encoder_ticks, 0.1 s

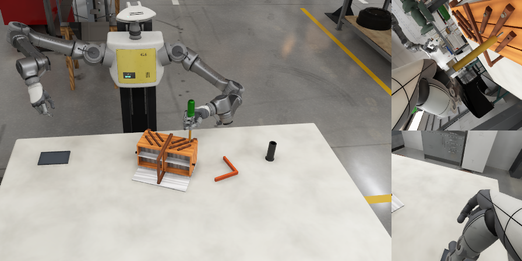R joints 41 111 -34 125 108 -46 46, 524 -400 295, -8 42 -91, 99 -4 -10, 24, tips 15 23 122, 17 79 123, 7 47 80, -11 44 71. L joints 38 57 -26 90 -48 42 24, 712 210 292, 89 -44 -8, 45 89 10, 0, tips 23 -65 115, 22 -42 71, 6 -40 72, -11 -39 64. Torso joints 633. Base. Camera 2077 -5 1333, -78 15 -60, 15 99 5
2512,3311,1663,3474,3277,1521,2568,24,15,23,122,17,79,123,7,47,80,-11,44,71,2479,2697,1747,3070,1499,2531,2322,0,23,-65,115,22,-42,71,6,-40,72,-11,-39,64,633,0,0,2048

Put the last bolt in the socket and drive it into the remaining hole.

2512,3312,1663,3474,3277,1521,2568,24,16,23,122,17,79,123,7,47,80,-11,44,71,2488,2693,1740,3058,1498,2534,2323,0,25,-71,110,23,-50,61,7,-50,65,-11,-47,58,633,0,0,2048
